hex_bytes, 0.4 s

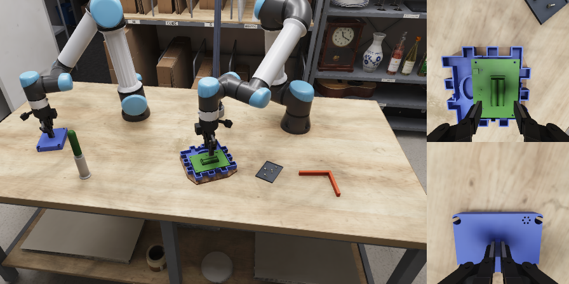R -769 865 1222, 0 100 0, -16 0 99, 7. L -21 801 1026, 0 100 0, 32 0 -95, 52. Camera 917, 0 60 80, 100 0 0

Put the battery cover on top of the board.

80B7FF763800800800FEB800800800800800800631
